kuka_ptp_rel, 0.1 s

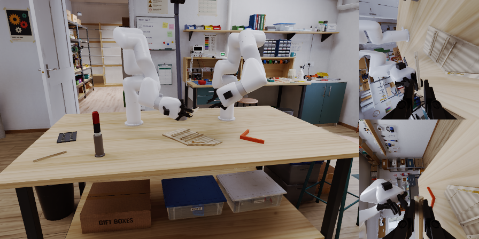R joints 17 0 4 151 134 56 -70, 461 -44 934, 49 84 -21, -10 -19 -98, 16. L joints -9 15 18 113 49 83 134, 459 85 979, -42 -74 -53, 34 41 -85, 18. Camera 1562 -283 1245, -94 17 -30, 17 98 0

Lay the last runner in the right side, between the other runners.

R: PTP_REL {A1 -0.05, A2 0.04, A3 -0.05, A4 0.35, A5 0.48, A6 0.68, A7 -0.40}
R: GRIP(12.3)
L: PTP_REL {A1 0.87, A2 0.14, A3 0.43, A4 1.00, A5 0.99, A6 -1.53, A7 0.92}
